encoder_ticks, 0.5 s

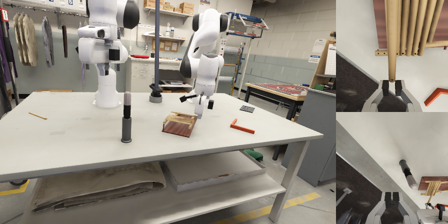R joints -23 1 19 123 0 57 -57, 597 -397 300, 0 1 -100, -80 61 1, 3. L joints 40 30 -9 111 7 39 78, 589 36 112, -1 1 -100, -78 62 1, 11. Camera 1292 -426 406, -87 36 -33, 35 93 10
1786,2055,2265,3444,2047,2694,1400,3,2505,2390,1946,3316,2129,2495,2940,11

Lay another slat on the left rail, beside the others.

1786,2055,2266,3444,2043,2694,1402,6,2520,2416,1949,3285,2134,2496,2976,7
